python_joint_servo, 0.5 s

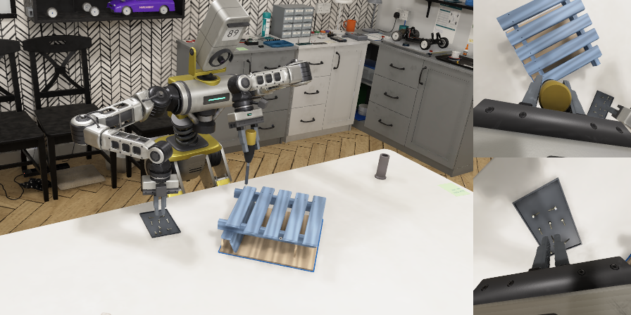R joints 51 80 -55 115 -97 89 -124, 363 -371 57, 0 0 -100, 39 92 0, 9. L joints 116 1 -92 89 -89 88 -92, 436 -78 253, 42 0 -91, 0 -100 0, 36. Torso joints 313. Base. Camera 1645 -1066 944, -72 55 -42, 58 81 7
right.servo_j([0.890, 1.394, -0.964, 2.004, -1.700, 1.555, -2.167])
right.gripper.move(0.009)
left.servo_j([2.032, 0.023, -1.607, 1.560, -1.546, 1.536, -1.607])
left.gripper.move(0.036)
torso.move(0.313)
base.move(0.000, 0.000, 0.000)

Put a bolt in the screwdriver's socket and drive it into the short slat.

right.servo_j([0.890, 1.392, -0.964, 2.002, -1.700, 1.556, -2.168])
right.gripper.move(0.010)
left.servo_j([2.010, 0.020, -1.627, 1.579, -1.565, 1.521, -1.586])
left.gripper.move(0.026)
